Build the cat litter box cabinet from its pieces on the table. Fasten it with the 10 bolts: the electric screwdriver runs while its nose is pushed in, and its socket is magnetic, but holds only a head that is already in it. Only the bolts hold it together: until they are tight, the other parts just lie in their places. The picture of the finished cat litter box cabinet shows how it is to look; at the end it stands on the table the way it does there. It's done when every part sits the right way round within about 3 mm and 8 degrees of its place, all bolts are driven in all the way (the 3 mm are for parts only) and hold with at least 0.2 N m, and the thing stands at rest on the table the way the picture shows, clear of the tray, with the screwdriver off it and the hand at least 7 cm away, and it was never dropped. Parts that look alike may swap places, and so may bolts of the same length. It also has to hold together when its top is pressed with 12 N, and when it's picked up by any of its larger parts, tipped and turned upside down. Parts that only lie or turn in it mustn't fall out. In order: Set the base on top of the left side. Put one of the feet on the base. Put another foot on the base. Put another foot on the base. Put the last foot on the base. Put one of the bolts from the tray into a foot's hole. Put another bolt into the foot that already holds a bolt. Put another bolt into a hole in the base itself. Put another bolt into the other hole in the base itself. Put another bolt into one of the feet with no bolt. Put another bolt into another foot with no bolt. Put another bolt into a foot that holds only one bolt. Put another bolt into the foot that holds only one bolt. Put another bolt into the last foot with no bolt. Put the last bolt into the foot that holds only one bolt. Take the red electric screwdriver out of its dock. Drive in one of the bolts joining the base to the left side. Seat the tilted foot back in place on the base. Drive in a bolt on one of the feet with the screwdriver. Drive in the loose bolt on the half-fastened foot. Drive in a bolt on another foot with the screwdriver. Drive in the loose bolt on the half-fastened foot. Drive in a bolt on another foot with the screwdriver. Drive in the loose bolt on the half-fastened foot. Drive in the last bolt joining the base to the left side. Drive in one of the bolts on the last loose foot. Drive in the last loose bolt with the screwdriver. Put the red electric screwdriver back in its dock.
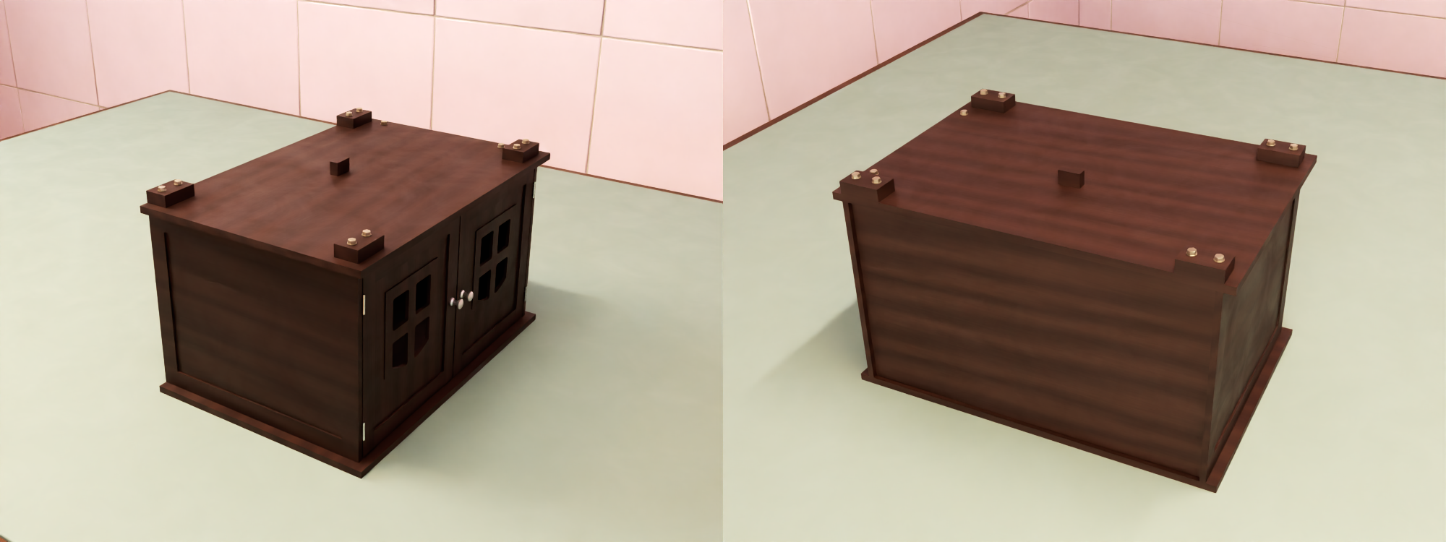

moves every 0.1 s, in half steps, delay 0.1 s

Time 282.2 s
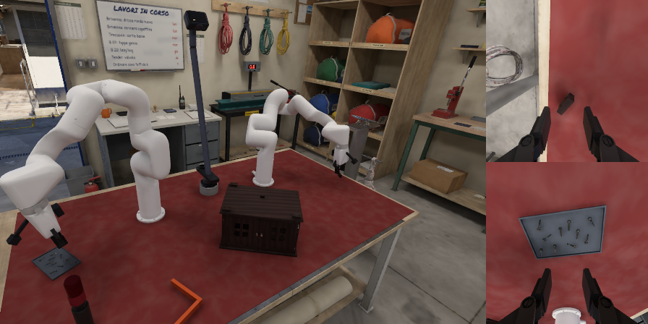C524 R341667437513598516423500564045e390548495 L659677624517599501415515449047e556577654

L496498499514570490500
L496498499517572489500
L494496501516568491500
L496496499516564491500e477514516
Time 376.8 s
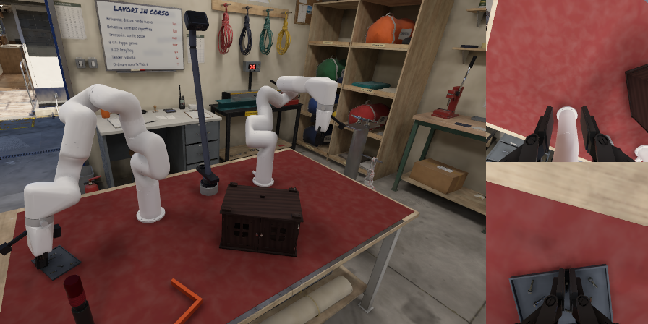C524 R330684425489598481424504565006e384551485 L598609566500600500455500410039e541571651

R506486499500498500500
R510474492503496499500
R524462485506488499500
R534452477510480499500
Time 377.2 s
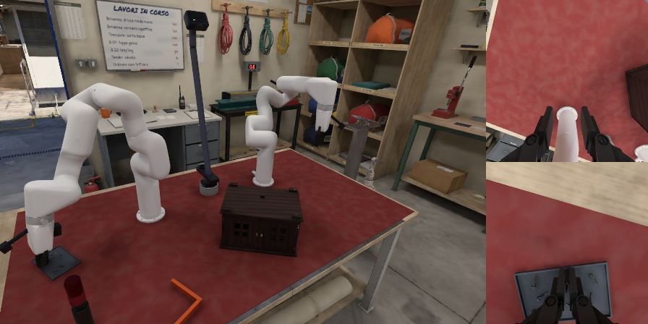C524 R331680424490598482423504564006e387550489 L598609566500600500455500410039e541571651

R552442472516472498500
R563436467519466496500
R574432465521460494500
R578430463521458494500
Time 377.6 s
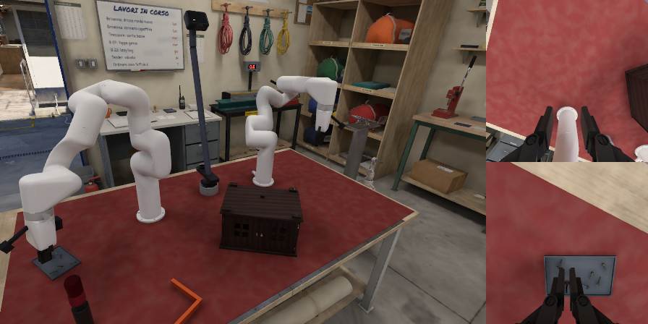C524 R342668419494599491411499546007e393548496 L598609566500600500455500410039e541571651

R579430461521458494500
R576434464520460492500
R578436465519460489500
R584434464519458489500
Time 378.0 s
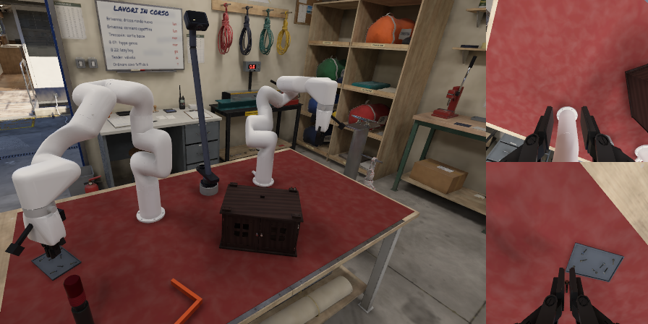C524 R358654411499600503402498519006e395547498 L598609566500600500455500410039e541571651

R589438463520456487500
R595440462520456484500
R595444465518456483500
R594446466517458482500
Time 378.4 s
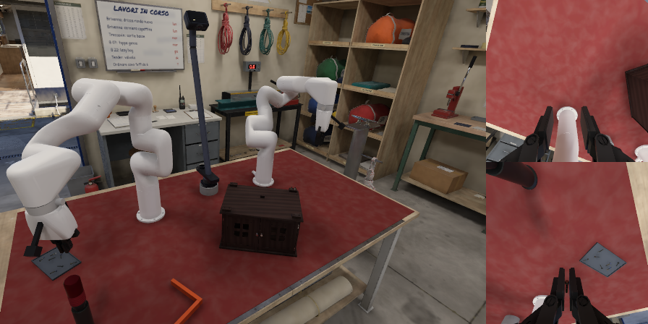C524 R376642404504599517401506488006e396548492 L598609566500600500455500410039e541571651

R592454470517460482500
R594460474516460479500
R601468478517460478500
R600474482514462478500
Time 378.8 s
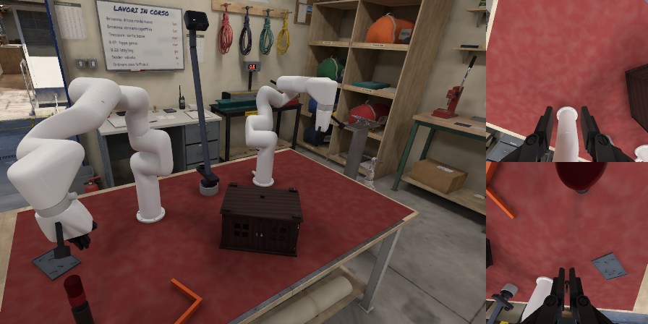C524 R395632398510595529410521462006e396551482 L598609566500600500455500410039e541571651

R604482487515462477500
R604488487514462476500
R604496492512464474500
R609498498510464473500e504526450
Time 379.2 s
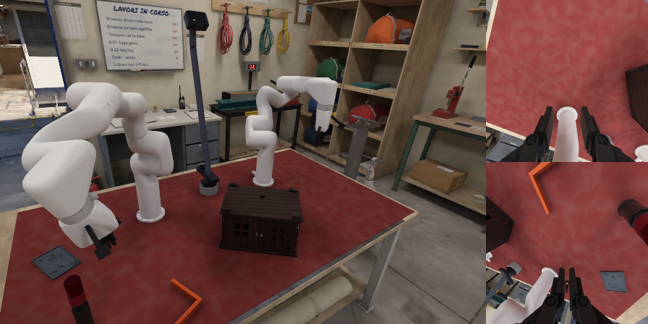C524 R416629396515590541428538443006e398555472 L598609566500600500455500410039e541571651

R609498502510464473500
R609500505512466472500
R607500509511468469500
R605498512511468469500
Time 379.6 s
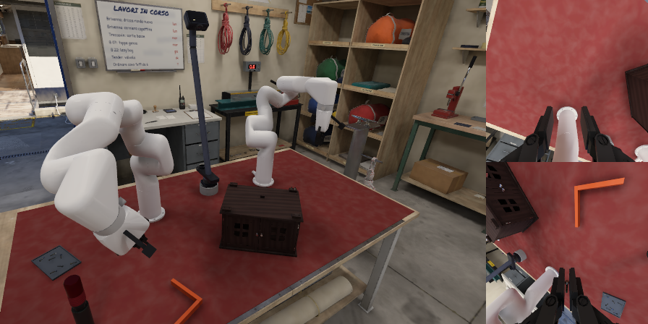C524 R438628396519583552453555431006e400561462 L598609566500600500455500410039e541571651

R606498517509468468500
R609500524508470469500
R607500527508470467500
R602502531508470467500
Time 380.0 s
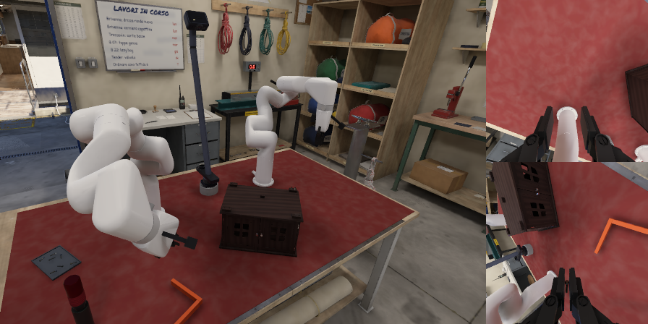C524 R461628400524575562482566427006e405568455 L598609566500600500455500410039e541571651

R598500534507472464500
R599498539507474464500
R603500544508474462500
R599504546507476461500
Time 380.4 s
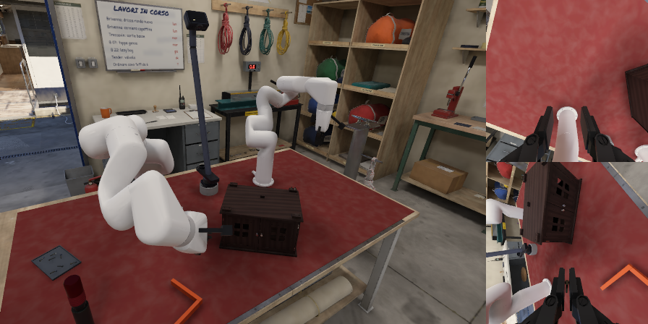C524 R481628408528565571515570430006e410574450 L598609566500600500455500410039e541571651

R593506547505478463500
R591504551505478460500
R594506560506478458500
R596504566504480457500
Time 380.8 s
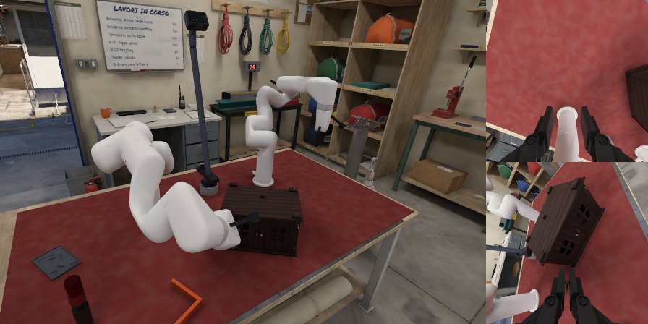C524 R501629418531553579545565439006e415579447 L598609566500600500455500410039e541571651

R595504570504482457500
R591506565504484457500
R588508563504484457500
R587506565504486457500
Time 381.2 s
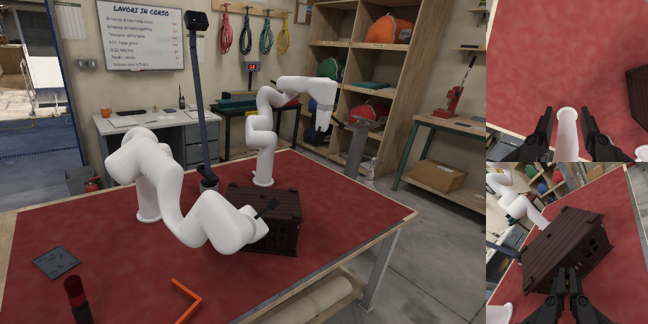C524 R520630432534540585571549448006e422584445 L598609566500600500455500410039e541571651

R583504560503488456500
R582508557503490456500
R586508562503490456500
R585506564503492456500
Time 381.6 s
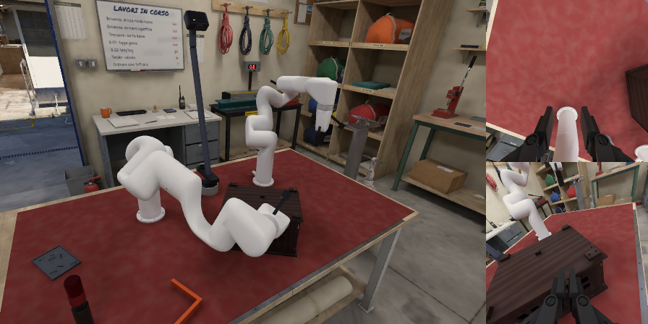C524 R536631443536529589585528456006e427590445 L598609566500600500455500410039e541571651

R578506556502494458500
R570512554503494463500
R553512540502498472500
R536516526500498481500
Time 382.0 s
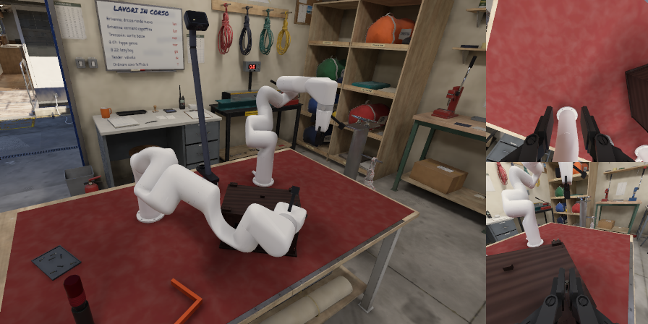C524 R553633456537516592593500462006e438601446 L598609566500600500455500410039e541571651

R518514512499500490500
R507512504
R502506501
hold
